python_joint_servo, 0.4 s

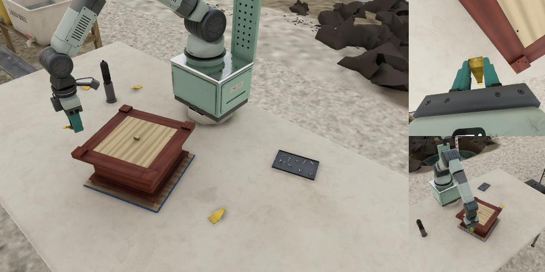R joints 8 46 1 91 -1 43 6, 533 -103 935, 0 0 -100, 22 98 0, 28. Camera 862 762 1583, -56 -52 -64, -68 73 0
arm.servo_j([0.145, 0.801, 0.014, 1.583, -0.019, 0.759, 0.099])
arm.gripper.move(0.028)

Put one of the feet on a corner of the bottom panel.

arm.servo_j([-0.019, 0.875, -0.033, 1.406, 0.036, 0.859, 0.374])
arm.gripper.move(0.000)
